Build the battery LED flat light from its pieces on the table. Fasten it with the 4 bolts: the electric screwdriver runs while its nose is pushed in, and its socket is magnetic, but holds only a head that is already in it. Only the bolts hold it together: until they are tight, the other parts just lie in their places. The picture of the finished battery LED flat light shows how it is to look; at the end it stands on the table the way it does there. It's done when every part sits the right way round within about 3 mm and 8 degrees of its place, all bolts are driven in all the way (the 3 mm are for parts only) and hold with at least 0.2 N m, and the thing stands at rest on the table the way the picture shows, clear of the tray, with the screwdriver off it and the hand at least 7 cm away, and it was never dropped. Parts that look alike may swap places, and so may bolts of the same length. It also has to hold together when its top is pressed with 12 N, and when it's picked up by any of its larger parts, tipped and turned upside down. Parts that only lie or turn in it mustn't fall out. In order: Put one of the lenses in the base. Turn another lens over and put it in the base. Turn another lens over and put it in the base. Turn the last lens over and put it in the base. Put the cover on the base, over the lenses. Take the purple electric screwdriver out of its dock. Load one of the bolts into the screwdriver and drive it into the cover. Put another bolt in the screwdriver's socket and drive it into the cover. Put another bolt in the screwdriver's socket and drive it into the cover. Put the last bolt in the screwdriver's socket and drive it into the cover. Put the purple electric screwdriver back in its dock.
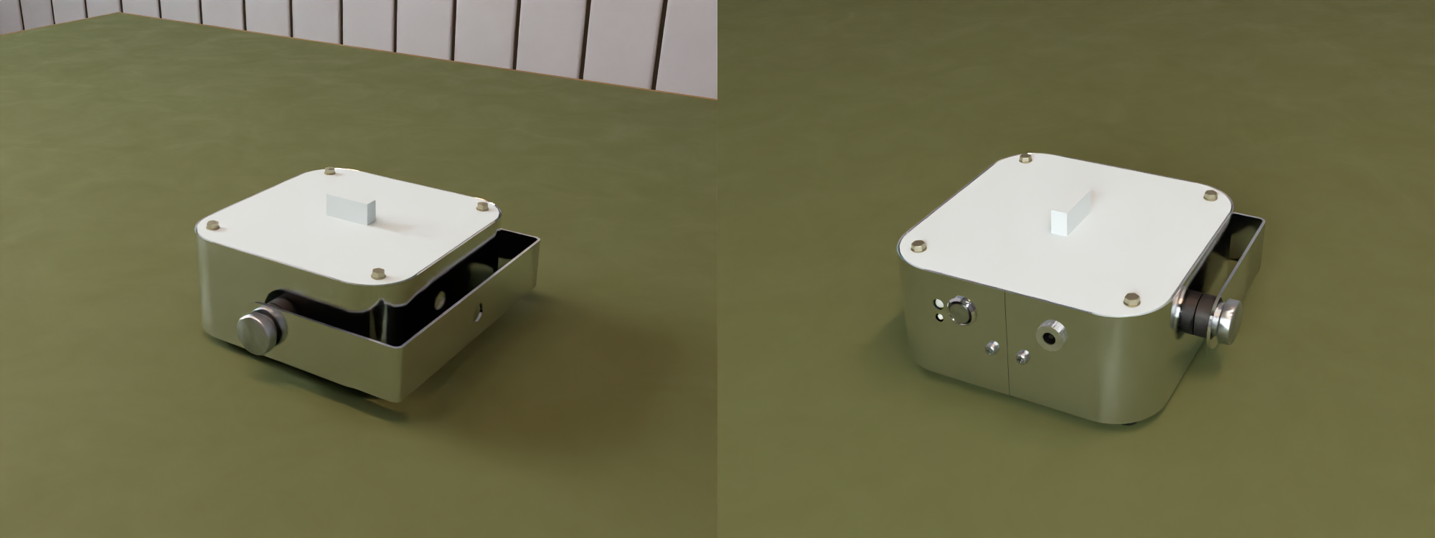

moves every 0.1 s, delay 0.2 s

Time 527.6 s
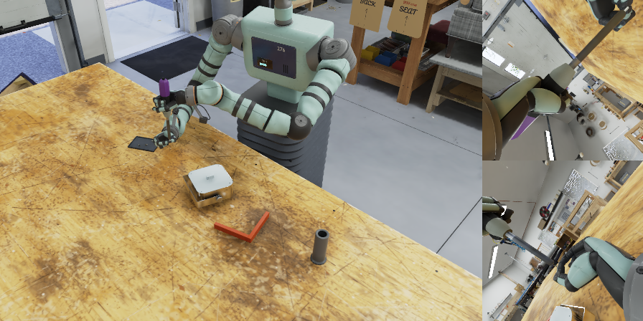C538 R439719558556473422418496442000t514533590i516542591m506537559e454730676 L428681551423506436564500423000t530446586i517470560m505471559e546693544

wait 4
Lm500491487
hold
L502497500
Rt501499500i500503500m500500501 L504494499
Rt500496500i499507500m500500502 L509496495
Rt500494500i499509500 L519508485
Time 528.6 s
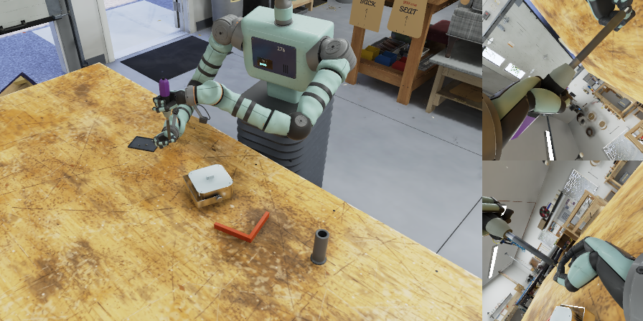C538 R439719558556473422418496442000t514533590i516542591m506537559e454730676 L428681551423506436564500423000t530446586i516470560m504471559e546693544

R501499502m499500502 L527521476500499499500
R498502505 L531526473
R494503508502500501500 L529526474500500499500m501491487
R492500511508500506500m500500501 L523523480
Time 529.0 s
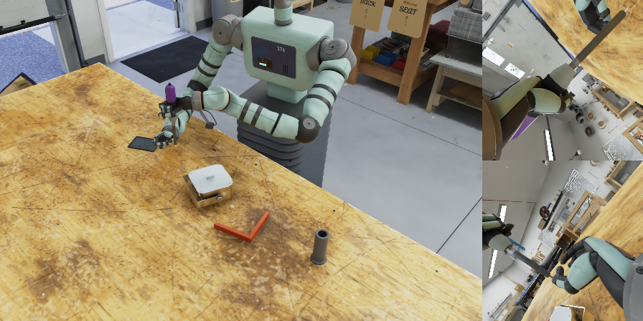C538 R439719558556473422418496442003t515529590i515551591m506537561e454729676 L435685545423506436564499423000t530446586i516470560m504471559e553695540

R493495511514500511500 L516521487
R495490509519499513500 L508519494500500499500
R496486508521499515500 L502515499
R496485508522498516500 L500511501
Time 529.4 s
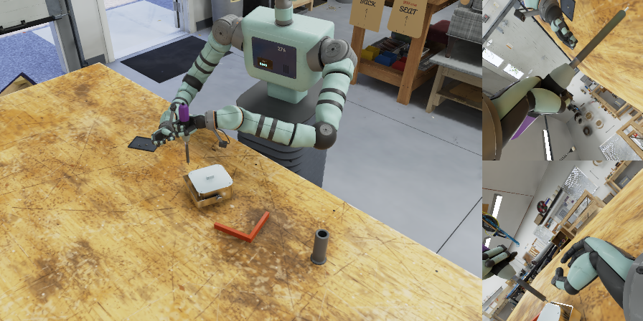C538 R436721562558487420419496442005t514527590i515552591m505537562e446724682 L445696536423506436564499423000t530446586i516470560m505471559e565698537

R496484507522497516500 L501506501m500491488
R495483507522497517500 L502501501
R495484508522496517500
R494488510522495517500
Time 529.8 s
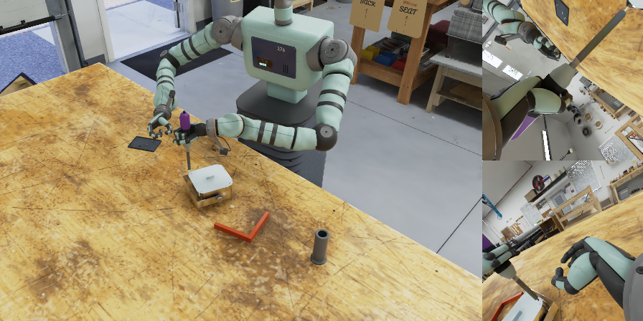C538 R434717565559526423421498439005t514527590i515552591m505537562e423698686 L445702535423506436564498423000t530446586i516470560m505471559e566701539

R493491511522494518500 Lm499491488
R494496512521493518500e494444483
R495502512520491518500
R494509512520490518500
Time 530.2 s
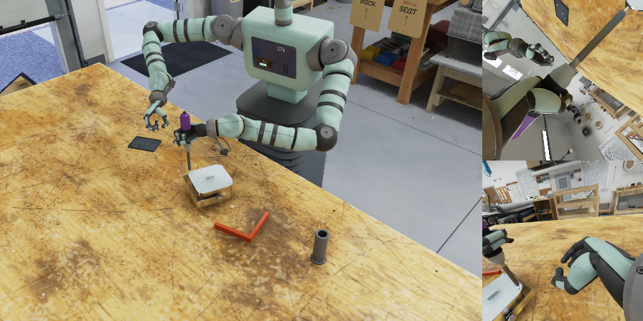C538 R431714569551563441425499434005t515527590i515552591m505537562e413666681 L445702535423506436564498423000t530446586i516470560m505471559e566701539

R493514512518490517500
R492515512514491515500
R493512511510492511500
R496506507506496506500
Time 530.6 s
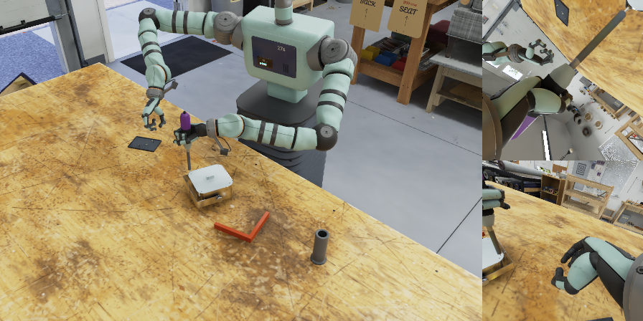C538 R427720576537588469435501424005t515527590i515552591m505537562e412653676 L445702536423506436564498423000t530446586i516470560m504471559e566701539

Lm500491488
hold
hold
hold
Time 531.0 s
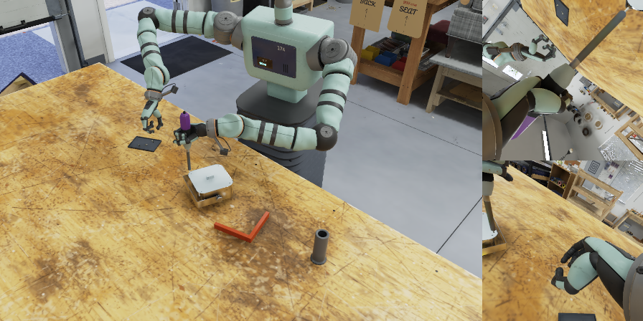C538 R424724580530593481440503420005t514527590i515552591m505537562e412652675 L445702536423507436564498423000t530446586i516470560m504471559e566700539

R502498500
hold
hold
Lm501491488
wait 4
Lm500491488
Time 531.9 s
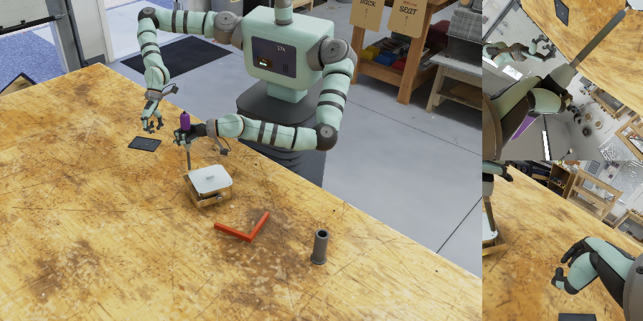C538 R424724579530593481440503420005t514527590i515552591m505537562e412652674 L445702535423507436564498423000t530446586i516470560m505471559e566700539

hold
hold
hold
hold
Lm499491488
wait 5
Lm500491488
hold
L503500501
L504503501
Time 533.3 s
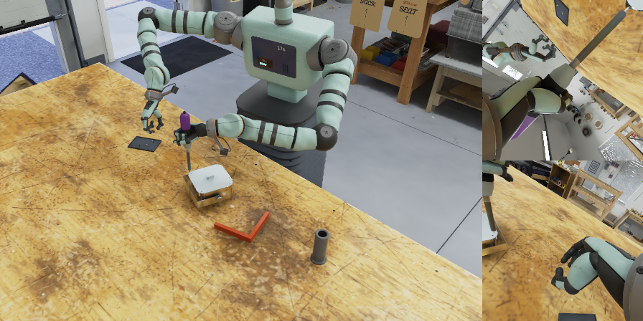C538 R424724579530593481440503420005t514527590i515552591m505537562e412652674 L445702535423507436564498423000t530446586i516470560m504471559e566700539

L504504501
L503501501
hold
hold
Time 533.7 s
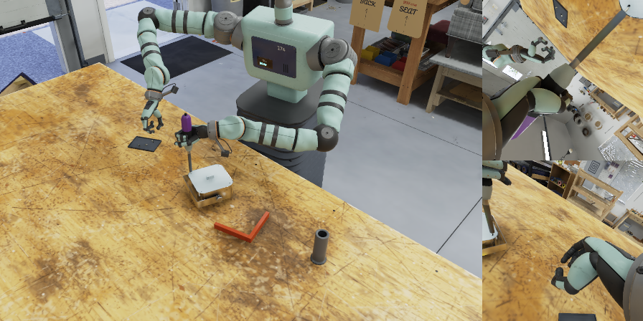C538 R424724579530593481440503420005t514527590i515552591m505537562e412652674 L446704536423507436564498423000t530446586i516470560m504471559e567702539

L502498501
Lm501491488
hold
L501499501
L501500501m500491488
L502501501
L502501501
